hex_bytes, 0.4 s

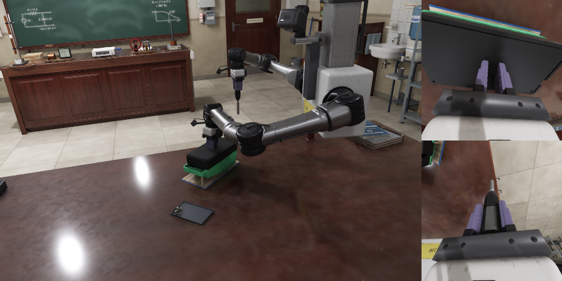R 121 454 1709, 0 100 1, -20 -1 98, 29. L -30 645 1390, -8 100 5, 59 1 81, 17. Base. Camera 779, -2 41 91, 100 6 0

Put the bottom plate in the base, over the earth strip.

800800800800800800FF07DE82580C800800800FFF800800800
